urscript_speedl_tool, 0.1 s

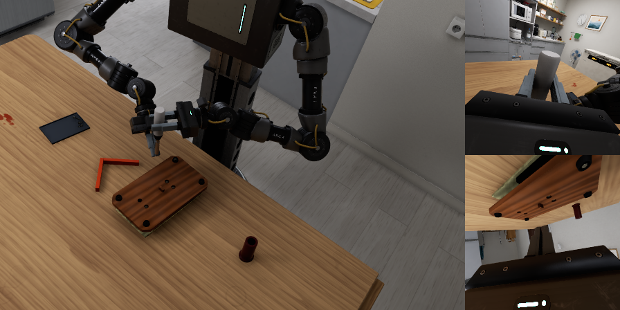R -61 1095 974, 32 56 -76, 92 0 39, 3. L -68 946 958, -96 4 -27, -27 0 96, 30. Base. Camera 1250, 13 73 67, 99 -17 0

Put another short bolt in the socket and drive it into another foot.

speedl(in_tool([0.002, -0.002, 0.003, -0.02, 0.02, 0.03]), a=5) # right
rq_move(214) # right
speedl(in_tool([0.000, 0.000, 0.000, 0.00, 0.00, 0.00]), a=5) # left
rq_move(255) # left
set_base([0.000, 0.000, 0.00])
